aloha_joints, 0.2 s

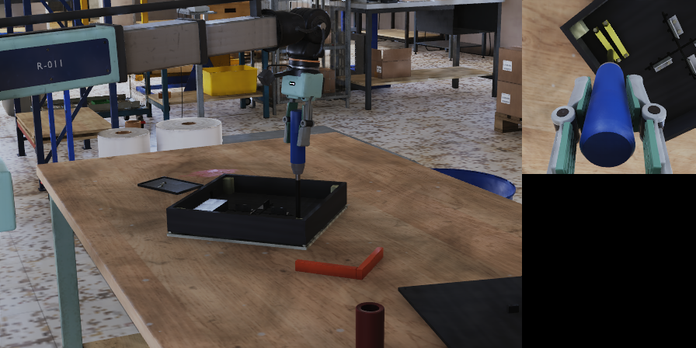R joints -15 92 151 151 0 -100 1, 754 190 213, -14 -3 -99, -25 97 0, 31. Torso joints 685. Base. Camera 16 -1396 583, 37 90 -25, 92 -39 -2
[-0.263, 1.602, 0.151, 0.151, -0.002, -1.744, 0.011, 0.32, 0.685, 0.000, 0.000, 0.000]

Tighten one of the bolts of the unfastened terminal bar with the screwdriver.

[-0.288, 1.602, 0.159, 0.159, 0.002, -1.744, 0.036, 0.22, 0.685, 0.000, 0.000, 0.000]
